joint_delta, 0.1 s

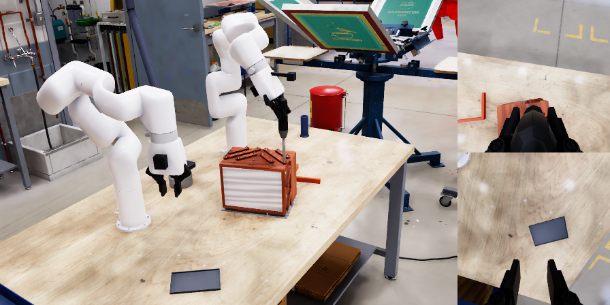R joints 34 -33 -43 128 -22 79 -112, 400 -451 290, 0 0 -100, 92 40 0, 34. L joints 29 -5 15 104 -26 64 -118, 492 21 394, 50 8 -86, 16 -99 0, 34. Camera 1299 -1315 907, -57 73 -39, 80 59 -7

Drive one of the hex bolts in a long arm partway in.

L499502499507502496499466
